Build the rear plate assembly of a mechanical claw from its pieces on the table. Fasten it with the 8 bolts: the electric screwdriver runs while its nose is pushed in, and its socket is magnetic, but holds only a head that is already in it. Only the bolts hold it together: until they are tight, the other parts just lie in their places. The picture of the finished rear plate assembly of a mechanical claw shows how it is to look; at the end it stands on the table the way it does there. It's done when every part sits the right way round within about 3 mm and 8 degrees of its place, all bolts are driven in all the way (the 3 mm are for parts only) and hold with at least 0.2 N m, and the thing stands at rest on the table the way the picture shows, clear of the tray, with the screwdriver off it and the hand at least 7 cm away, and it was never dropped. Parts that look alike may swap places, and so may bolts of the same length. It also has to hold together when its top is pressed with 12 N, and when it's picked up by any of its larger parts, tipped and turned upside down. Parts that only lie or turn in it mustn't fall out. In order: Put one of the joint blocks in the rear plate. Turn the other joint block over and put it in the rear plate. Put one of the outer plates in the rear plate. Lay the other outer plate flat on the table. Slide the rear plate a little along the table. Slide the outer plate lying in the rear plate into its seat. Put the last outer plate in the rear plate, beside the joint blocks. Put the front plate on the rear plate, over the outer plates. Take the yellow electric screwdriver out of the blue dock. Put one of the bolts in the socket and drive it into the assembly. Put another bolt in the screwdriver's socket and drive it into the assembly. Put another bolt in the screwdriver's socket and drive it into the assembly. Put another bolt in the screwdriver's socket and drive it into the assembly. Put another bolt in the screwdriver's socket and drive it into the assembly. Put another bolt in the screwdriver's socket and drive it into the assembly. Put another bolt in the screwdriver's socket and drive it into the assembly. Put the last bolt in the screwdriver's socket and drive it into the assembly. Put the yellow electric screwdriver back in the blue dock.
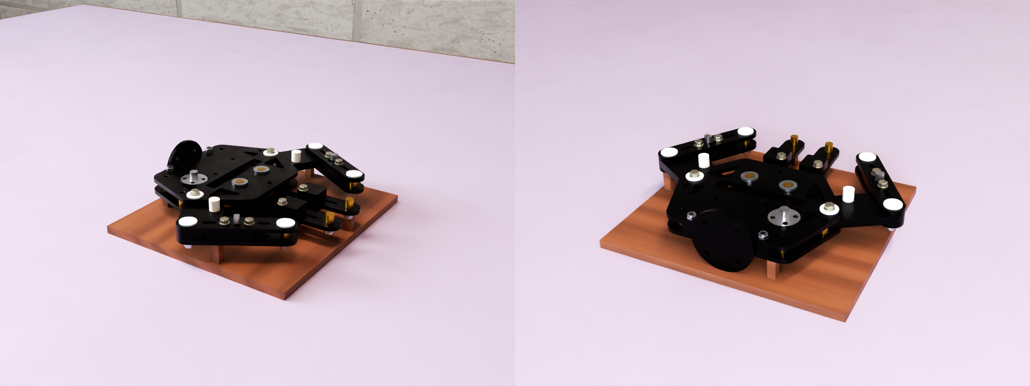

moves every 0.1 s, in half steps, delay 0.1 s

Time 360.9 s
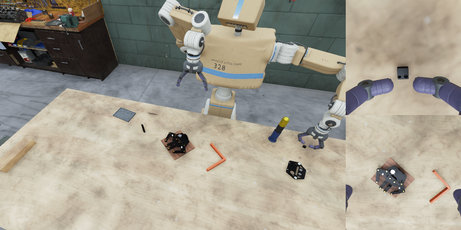C547 R519633424500600501595500470126t500426646i500574647e494562475 L687721385501600499571499430022t500519630i500481630e708620425

Re498494494
L501498504e500508500
Re501496494
hold
hold
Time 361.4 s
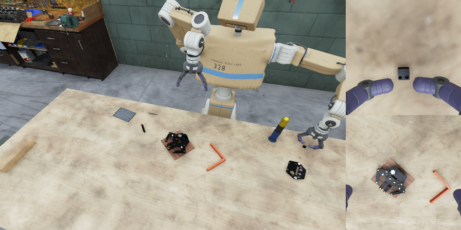C547 R519633424500600502595500470126t500426646i500574647e494562474 L687722385500600499571499430022t500519630i500481630e709621425

hold
hold
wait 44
L500500503
L498512504
L499524506
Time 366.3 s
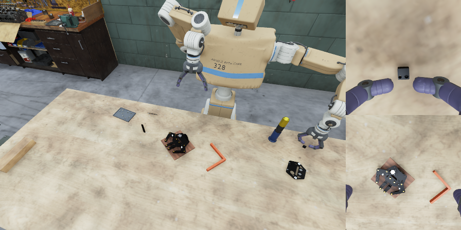C547 R519633424500600502595500470126t500426646i500574647e494562474 L687722385500600499571499430022t500519630i500481630e709620425

L499524506
L499516506
hold
L498500501
hold
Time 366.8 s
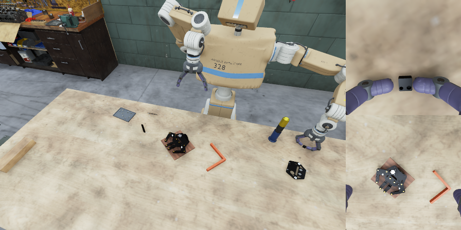C547 R519633424500600502595500470126t500426646i500574647e494562474 L687727386500600499571499430022t500519630i500481630e707622424

hold
L500496503i500501500
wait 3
Lt500499500i500501500
L500494503t500497499i500504498
Lt500496499i500506498
Lt500496498i500506497
L498496501t500497499i500505499
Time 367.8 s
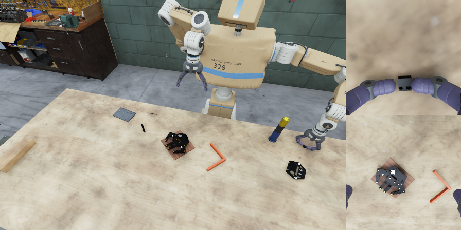C547 R519633424500600502595500470126t500426646i500574647e494562474 L687727386500600499571499430013t500516629i500486629e708622424

hold
Lt500498500
Lt500497500i500504499
Li500505498
Lt500496499
Li500506498
hold
hold
hold
Li500506497
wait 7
L498494501
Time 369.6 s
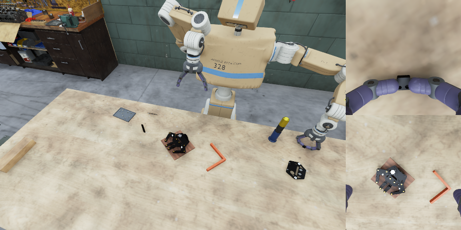C547 R519633424500600502595500470126t500426646i500574647e494562474 L687727386500600499571499430010t500514629i500487629e708622424

L498490501
L498486501i500507497
L500482503t500496498
L501478504
L500480503
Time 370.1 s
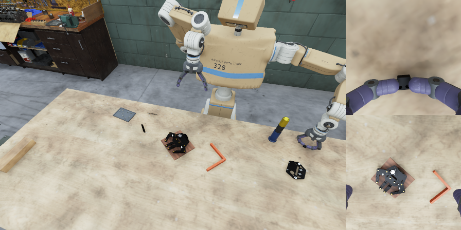C547 R519633424500600502595500470126t500426646i500574647e494562474 L687724385500600499571499430010t500514630i500488630e709621425

L500484503
L498490501
hold
hold
L498496504
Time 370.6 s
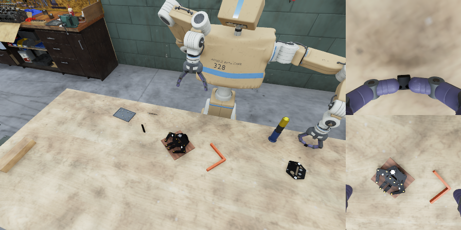C547 R519633424500600502595500470126t500426646i500574647e494562474 L687722385500600499571499430010t500514630i500488630e709621425

hold
L500496503
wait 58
Li500507496
hold
hold
hold
hold
hold
hold
hold
hold
hold
hold
hold
hold
hold
hold
hold
hold
hold
hold
hold
hold
hold
hold
hold
hold
hold
hold
hold
hold
hold
hold
hold
hold
hold
hold
hold
hold
hold
hold
hold
hold
hold
hold
hold
hold
hold
hold
hold
hold
hold
hold
hold
hold
L495482504
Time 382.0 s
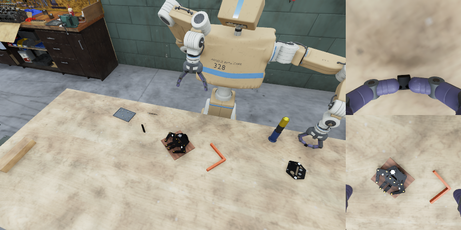C547 R519633424500600502595500470126t500426646i500574647e494562474 L687722385500600499571499430010t500514630i500488630e709621425

L490460503
L483436500
L478418497
L475408496
L473404498
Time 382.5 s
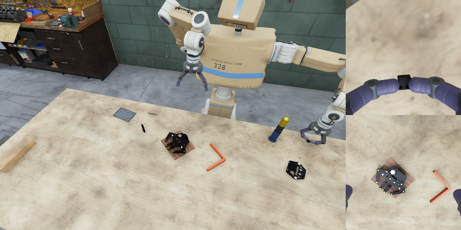C547 R519633424500600502595500470126t500426646i500574647e494562474 L683706385500600498571499430010t500514630i500488629e711616427

L470404497e487458490
L469404496e481444484
L472404496
L472408499i500506497
L467412502
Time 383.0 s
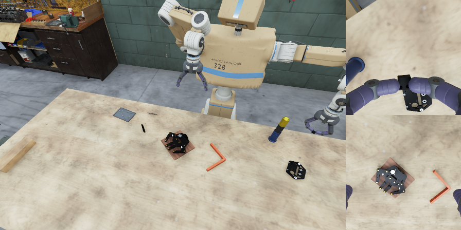C547 R519633424500600502595500470126t500426646i500574647e494561474 L677684383500600498571499430010t500514630i500488629e708606426

L455416504e462422493
L438432507502498499500
L419452508502496499500e449448476
L410472513501494502500
L408486517501494502500
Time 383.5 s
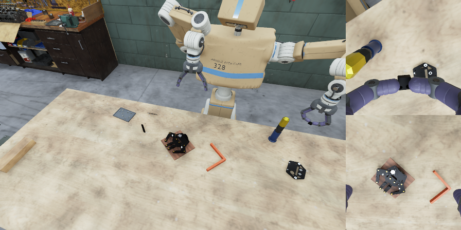C547 R518633424500600502595500470126t500426646i500574647e494561474 L659667385501600499573499431010t500514630i500488629e697587422

L406492518501494502500
Rt500501500i500499500 L403494518501494502500e437478470
R506506501495494494500t500504501i500494502 L405494516501494502500
R516522495489486486500t500515505i500477506e463514508 L406494515501494502500
R531540492479476476500t500523505i500464505 L405494516500494503500
